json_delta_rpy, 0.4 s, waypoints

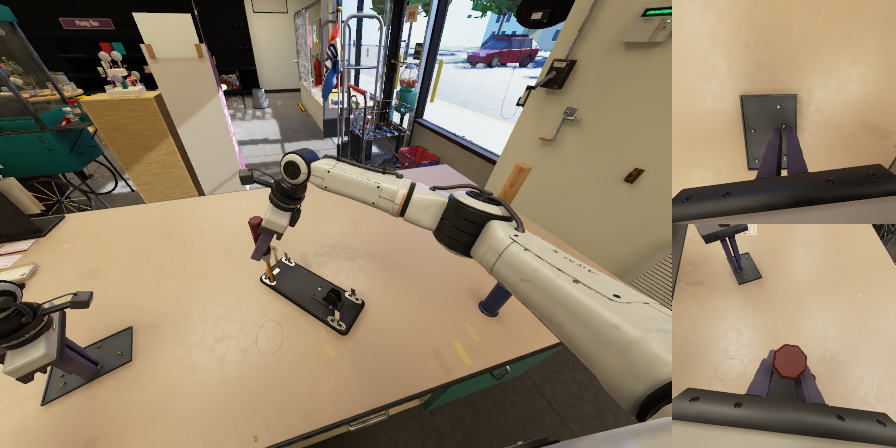R 582 69 160, 12 48 -87, 97 -24 0, 30. L 455 458 16, -1 5 -100, -89 -46 -1, 8. Base. Head -14 40. Camera 153 -21 571, 75 -19 -64, -25 -97 0

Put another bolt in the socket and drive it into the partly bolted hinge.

{"right": {"position": {"x": -0.3, "y": -1.0, "z": 0.0}, "rotation": {"roll": 0.1, "pitch": -0.1, "yaw": 0.0}, "grip": 0.00}, "left": {"position": {"x": -0.1, "y": 0.0, "z": -1.0}, "rotation": {"roll": 0.1, "pitch": 0.0, "yaw": 0.1}, "grip": 0.00}}
